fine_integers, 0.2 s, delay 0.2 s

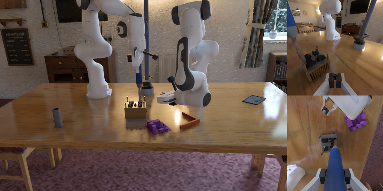R 434 1 287, -1 0 -100, 100 0 -1, 32. L 401 135 130, -64 -76 -14, -77 64 0, 3. Camera 1678 177 585, -93 -12 -34, -11 99 -4
43408,76,28658,-22156,-22178,58,3221,40071,13529,13010,7414,-15890,6447,284

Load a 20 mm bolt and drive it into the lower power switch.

41721,5932,33149,-22164,-22168,104,0,40073,13521,13013,7413,-15893,6444,0
